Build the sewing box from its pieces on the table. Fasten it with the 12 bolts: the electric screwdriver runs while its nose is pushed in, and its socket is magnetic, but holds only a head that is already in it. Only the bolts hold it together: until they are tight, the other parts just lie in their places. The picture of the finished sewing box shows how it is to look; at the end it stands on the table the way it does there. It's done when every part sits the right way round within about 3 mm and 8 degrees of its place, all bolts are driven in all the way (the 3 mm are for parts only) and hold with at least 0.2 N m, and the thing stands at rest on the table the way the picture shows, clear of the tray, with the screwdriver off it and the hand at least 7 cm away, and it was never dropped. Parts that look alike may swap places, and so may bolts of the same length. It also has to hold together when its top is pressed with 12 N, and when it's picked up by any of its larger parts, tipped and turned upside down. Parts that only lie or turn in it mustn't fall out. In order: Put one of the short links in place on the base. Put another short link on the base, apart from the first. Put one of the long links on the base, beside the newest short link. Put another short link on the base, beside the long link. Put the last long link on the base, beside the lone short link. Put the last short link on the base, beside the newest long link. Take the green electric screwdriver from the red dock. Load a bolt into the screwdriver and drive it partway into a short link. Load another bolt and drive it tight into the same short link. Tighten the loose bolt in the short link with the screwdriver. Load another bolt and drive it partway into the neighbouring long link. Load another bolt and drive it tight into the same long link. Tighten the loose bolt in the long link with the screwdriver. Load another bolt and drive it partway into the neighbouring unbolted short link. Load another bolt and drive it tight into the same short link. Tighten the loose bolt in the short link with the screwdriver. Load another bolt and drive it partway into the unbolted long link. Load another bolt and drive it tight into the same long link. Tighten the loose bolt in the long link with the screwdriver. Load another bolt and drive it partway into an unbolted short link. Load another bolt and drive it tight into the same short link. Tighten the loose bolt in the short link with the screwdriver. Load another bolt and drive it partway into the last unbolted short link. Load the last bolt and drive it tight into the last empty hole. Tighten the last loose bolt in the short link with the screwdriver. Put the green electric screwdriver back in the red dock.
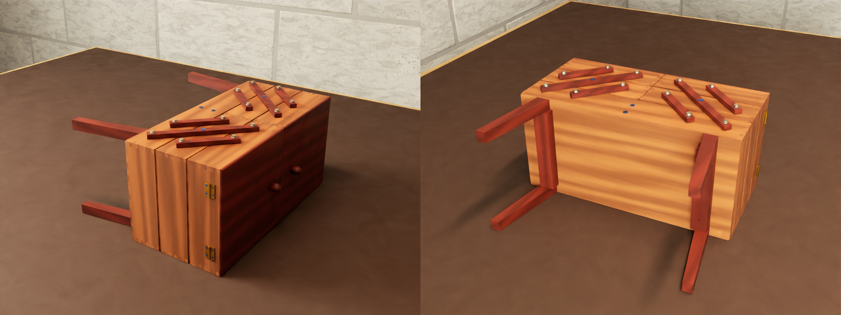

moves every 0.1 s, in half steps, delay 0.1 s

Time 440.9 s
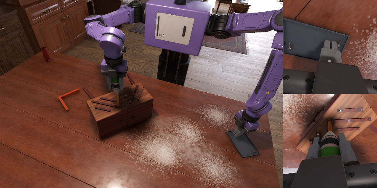C544 R476632390498600500400498510037e443596465 L626693378496600499471500596002e639565418

hold
hold
R500506500
hold
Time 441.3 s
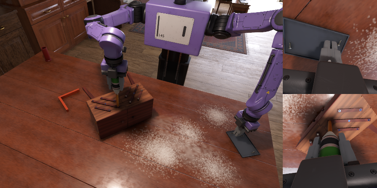C544 R476632390498600500400498510037e443596465 L627693378496600499471500596002e639565418

hold
hold
hold
hold
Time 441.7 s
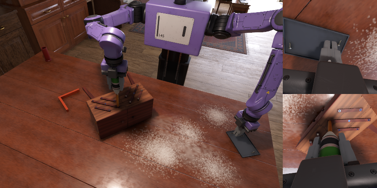C544 R476632390498600500400498510037e443596465 L627693378497600499471500596002e639565418

L498500500
R500502500 L489492502504494503500
R500496500 L477480506507484507500
R500490500 L459468513512472514500
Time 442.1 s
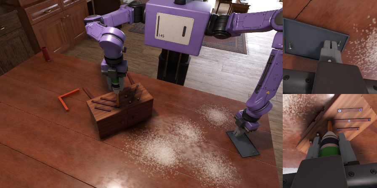C544 R476632390498600500400498510037e443596465 L626693378496600500470499595002e640565418

R500484500 L444458521515460521500
R502476502 L428454526522448526500
R503468505 L418450530527440529500
R507466507 L411450533534436528500
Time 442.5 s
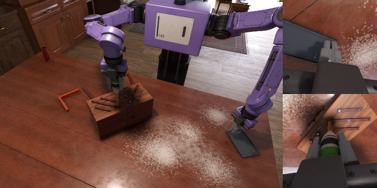C544 R476630390498600500400498510037e443594465 L616686381485599506450487586002e642562421

R511466508 L409448535536436529500
R521466510 L405448534540436527500
R534468516e504484499 L402448536542436526500
R545470524 L402448536546438524500
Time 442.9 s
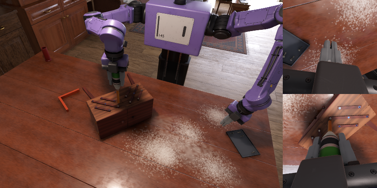C544 R477625391498600500400498510037e443592466 L603679386469594514430467563002e643561423

R552470529 L404448536549440523500
R555470532 L405448534553442520500
R557468532 L405450534556444518500
R561470535500500500500 L403450534558446516500
